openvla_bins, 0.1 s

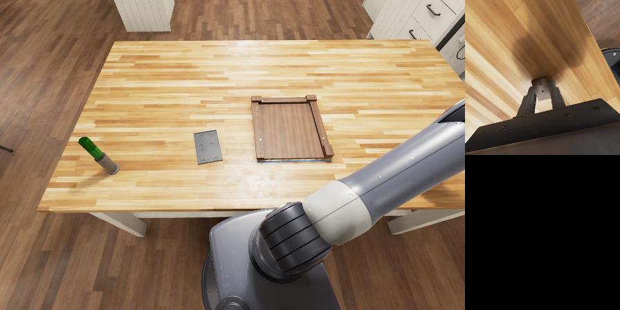R 667 61 782, 1 51 86, -37 80 -48, 28. Base. Camera 1481, 0 -51 -86

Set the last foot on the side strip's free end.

124 124 123 128 126 125 41 128 128 128
